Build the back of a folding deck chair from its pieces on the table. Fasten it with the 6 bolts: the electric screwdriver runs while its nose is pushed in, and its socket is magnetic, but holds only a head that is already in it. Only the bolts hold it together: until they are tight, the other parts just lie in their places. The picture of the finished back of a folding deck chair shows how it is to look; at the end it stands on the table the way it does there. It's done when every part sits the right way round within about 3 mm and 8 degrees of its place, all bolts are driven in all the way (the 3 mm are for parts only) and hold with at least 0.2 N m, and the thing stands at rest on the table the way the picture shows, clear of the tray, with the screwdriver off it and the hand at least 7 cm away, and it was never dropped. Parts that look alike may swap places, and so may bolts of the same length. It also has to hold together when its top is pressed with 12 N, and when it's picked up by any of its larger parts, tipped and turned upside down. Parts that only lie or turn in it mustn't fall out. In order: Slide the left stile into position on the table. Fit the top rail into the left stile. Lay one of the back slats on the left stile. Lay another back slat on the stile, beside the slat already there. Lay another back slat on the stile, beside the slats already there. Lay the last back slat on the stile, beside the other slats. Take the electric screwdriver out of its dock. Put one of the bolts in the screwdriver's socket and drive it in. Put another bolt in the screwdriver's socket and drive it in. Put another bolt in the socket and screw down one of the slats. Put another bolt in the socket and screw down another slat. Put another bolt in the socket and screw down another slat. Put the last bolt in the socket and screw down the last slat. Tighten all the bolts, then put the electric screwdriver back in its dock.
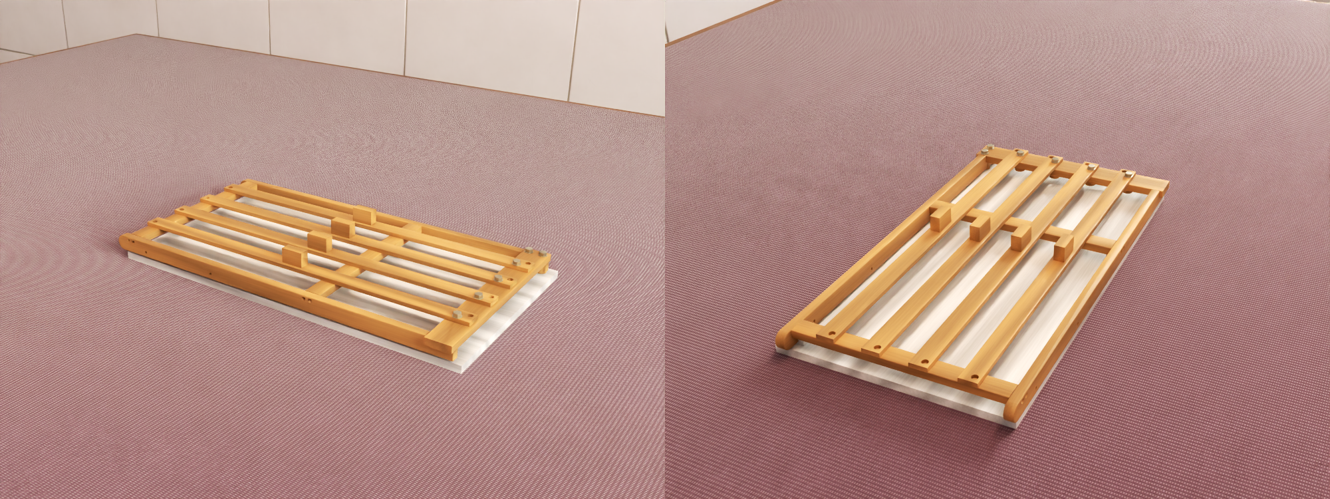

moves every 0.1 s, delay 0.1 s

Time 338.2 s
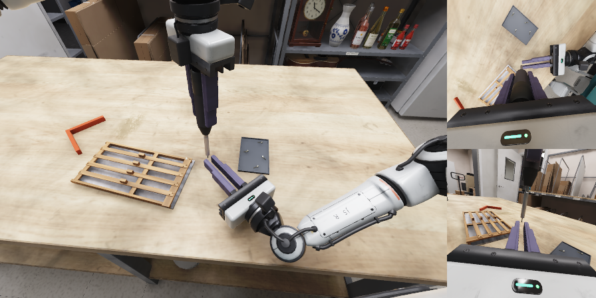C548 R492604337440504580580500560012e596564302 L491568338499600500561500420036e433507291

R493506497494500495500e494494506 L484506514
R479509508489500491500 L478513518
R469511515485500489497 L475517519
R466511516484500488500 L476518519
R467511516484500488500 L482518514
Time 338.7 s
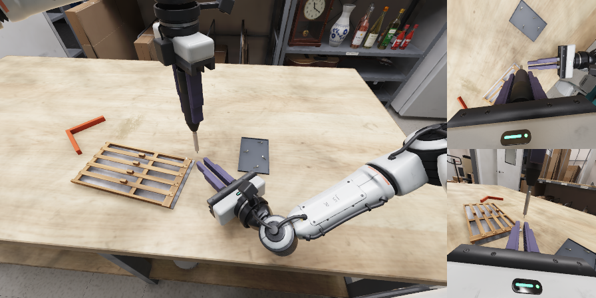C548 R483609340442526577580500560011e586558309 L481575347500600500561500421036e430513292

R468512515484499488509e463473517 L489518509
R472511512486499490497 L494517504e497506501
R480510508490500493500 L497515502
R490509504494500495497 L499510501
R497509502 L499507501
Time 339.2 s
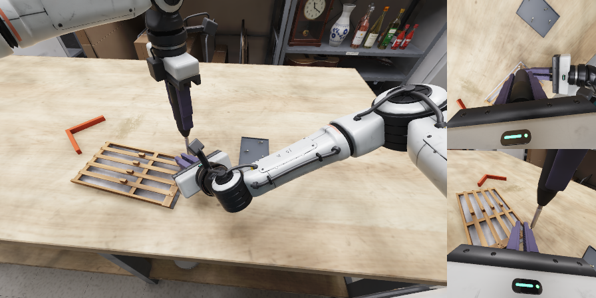C548 R468614347448552568580500561000e571548315 L476584351500600500561500420036e428517293

R500507501 L499503501
R501506500
hold
R501503499499500500497
hold
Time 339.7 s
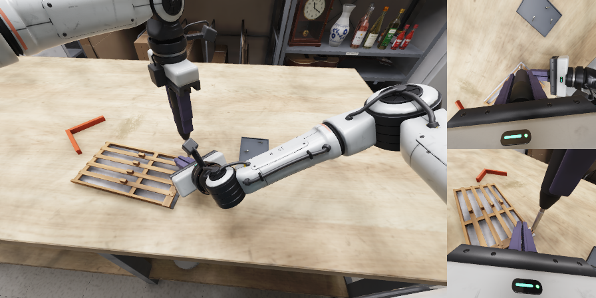C548 R468616347449553567579500561004e570549315 L476586351499600500561500421036e428518294

hold
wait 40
L500499500
L500500500
L500501500
L500502500
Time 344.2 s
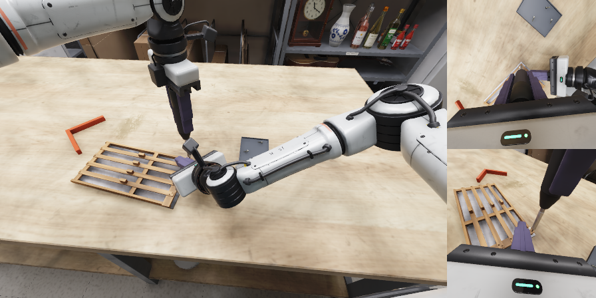C548 R468616347448554567579500561000e570549315 L476586351499600500561500420036e428518294

hold
L501500500
L501499501
L500499501
L499499500
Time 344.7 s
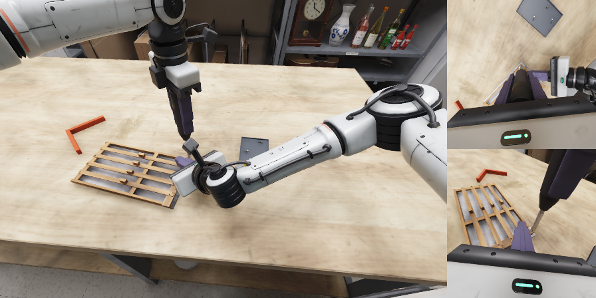C548 R468616347448554567579500561000e570549315 L476587351499600500561500420036e428519294

L498500499
L499500499
L500499499
L501499500
L501500501
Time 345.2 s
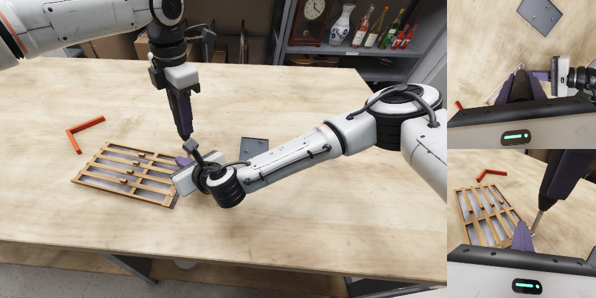C548 R468616347448554567579500561000e570549315 L475587351499600500561500421036e427519294

hold
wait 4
L500499500
L500500500
L500502500
L500503500
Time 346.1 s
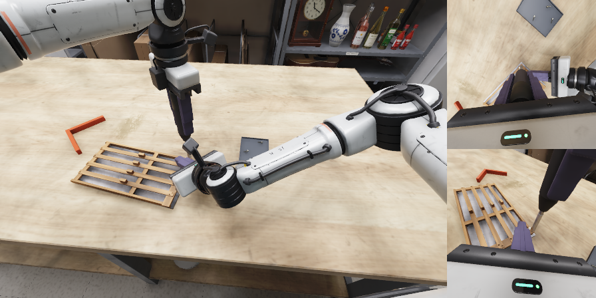C548 R468616347448554567579500561000e570549315 L476588351499600500561500420036e428519294

L499503500
L499502500
L500503499
L501504499
L501504499
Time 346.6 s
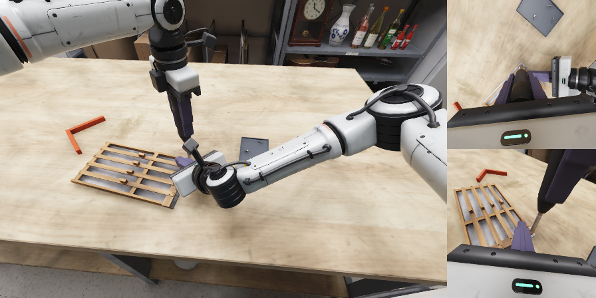C548 R468616347448554567579500561000e570549315 L476589351499600500561501421036e427520294

L500504499
L499504499
hold
L499504499
hold
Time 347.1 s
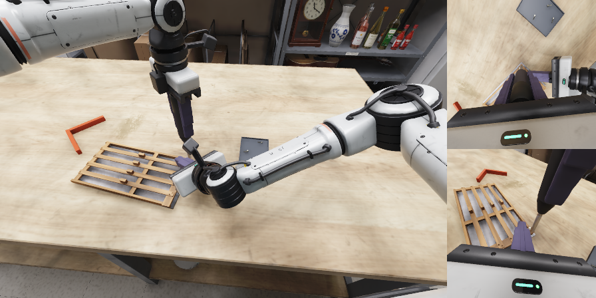C548 R468616347448554567579500561000e570549315 L475589351499600501561501421036e427520294

L500504500
L500504501
hold
hold
L500504499
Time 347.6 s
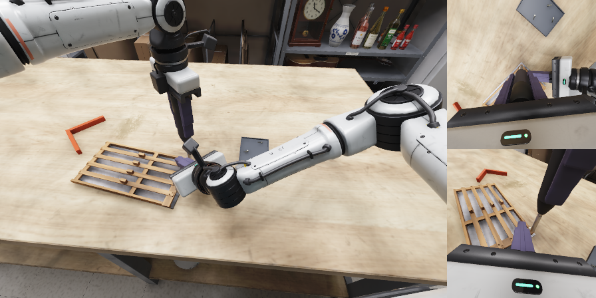C548 R468616347448554567579500561000e570549315 L475590351499600500561500421036e427520294

hold
hold
hold
hold
hold
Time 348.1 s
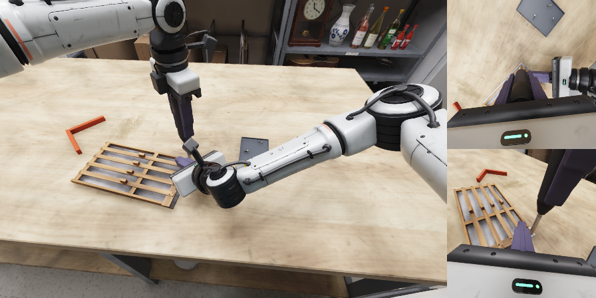C548 R468616347448554567579500561000e570549315 L475590351499600500561501421036e427520294

L499504500
hold
L500504500
hold
hold
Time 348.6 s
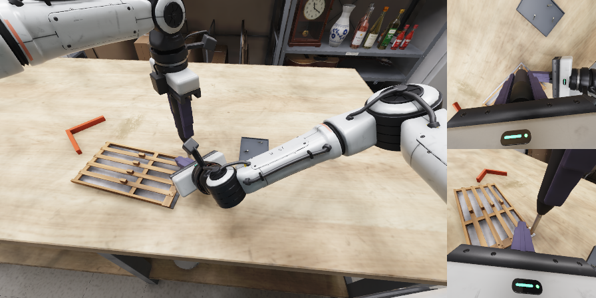C548 R468616347448554567579500561000e570549315 L475590351499600500561501421036e427520294

hold
L499504499
hold
hold
L500504500
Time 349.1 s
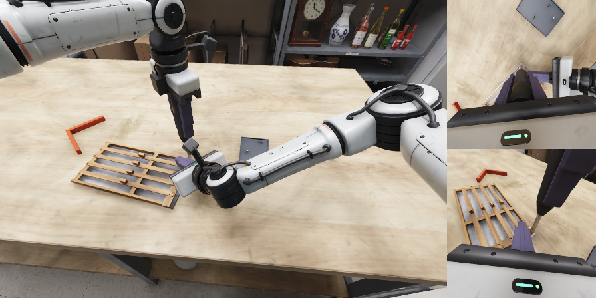C548 R468616347448554567579500561000e570549315 L475590351500600501561501421036e427520294

hold
hold
hold
hold
hold
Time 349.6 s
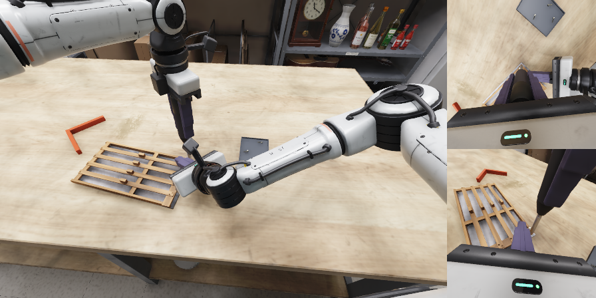C548 R468616347448554567579500561000e570549315 L475590351499600500561501421036e427520294

hold
L500504499
hold
L500504500
hold
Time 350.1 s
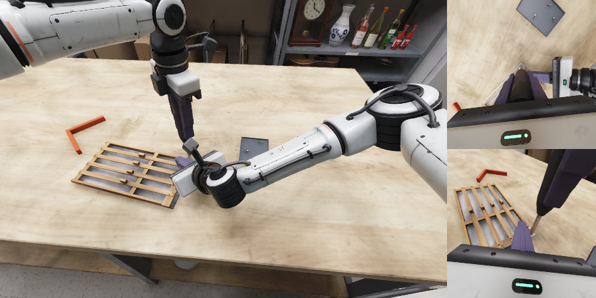C548 R468616347448554567579500561000e570549315 L476591351499600501561501421036e427521294

hold
L500504499
hold
hold
hold
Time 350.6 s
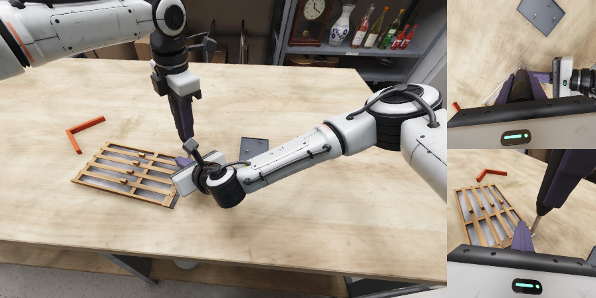C548 R468616347448554567579500561000e570549315 L475591351499600501561501421036e427521294

hold
hold
hold
hold
hold
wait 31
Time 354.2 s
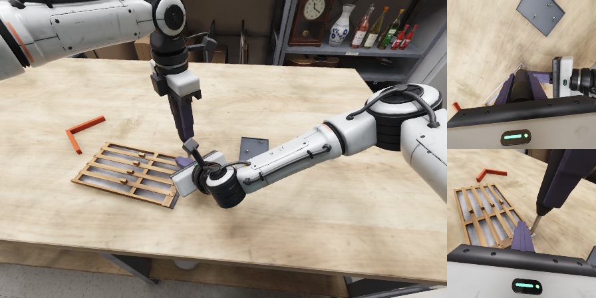C548 R468616347448554567579500561000e570549315 L475591351499600501561501421036e427521294

hold
hold
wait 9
L500502500
L500501500
L500498499
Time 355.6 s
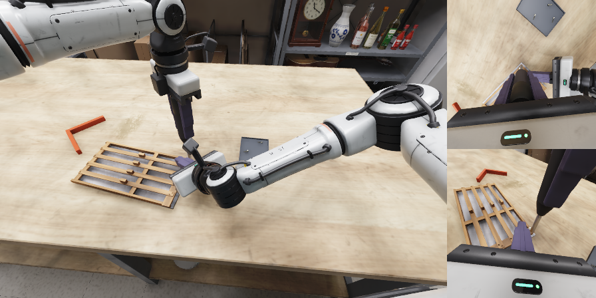C548 R468616347448554567579500561000e570549315 L475590351499600500561501421036e427521294

L500495499
L500493499
R501502500 L500486499e502491498
R503499501 L499478499
R505494502500501500500 L499475500
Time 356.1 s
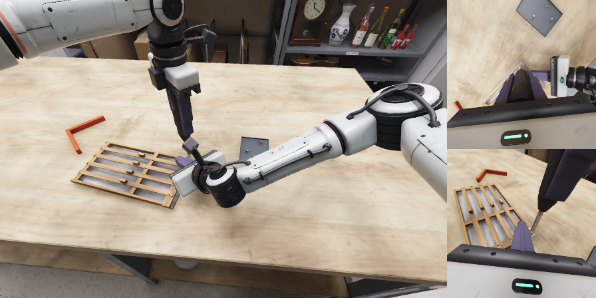C548 R468616347449554567579500561000e571549315 L475585350499600500561500420036e427517293

R508486504499503501500 L500471499
R513484506496507502500 L501468497
R520488510492515504500 L501465495e503482495
R526494513487523507500 L500464494
R530499514484528509500 L500464494
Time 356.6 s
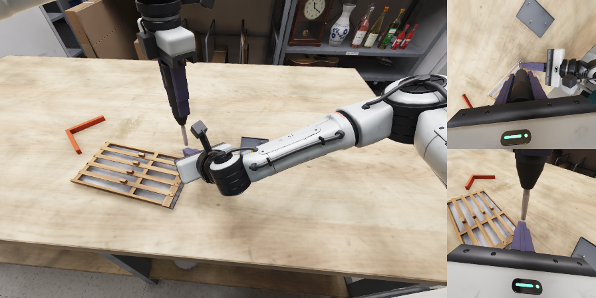C548 R477610352460559570590513541000e575546315 L475568349499600500561500421036e429509291

R533502515482532510514 L501464495
R533503515482533510507 L501464495
R532503515482533509500 L500465493e506482493
R532503514482533509500 L500466491
R531503512482533510500 L500469490
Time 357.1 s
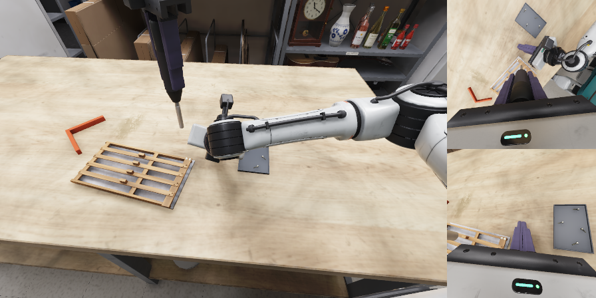C548 R495611360489578562591533475007e577548314 L476549345500600500561500421036e432501288

R531503512482533510500 L500476486
R530502512482532510504e504499499 L500484481
R529501510482532510500 L500492475
R529501510482533510505 L500498473
R528502510482533510500 L500501475e482496491
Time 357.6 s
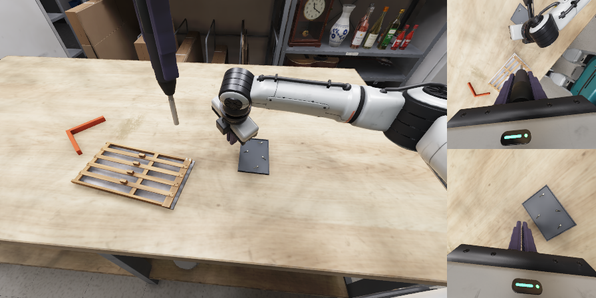C548 R510613365501593537554530422005e579549313 L476542336499600501561501421036e427497285

R528501511482532510500 L500502480
R527500511482532510500 L500501486
R525502510484529509500 L500499492
R522508509489520506500 L500499496
R518512508493512503500
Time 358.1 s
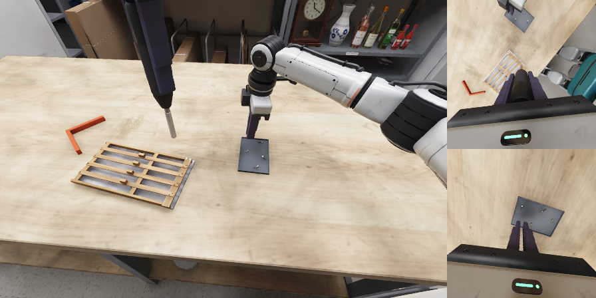C548 R525614371495600503495503400008e579551313 L476543327499600500561500421036e420495282

R512512506
R506509504500501500500
R503505501
hold
R500500500
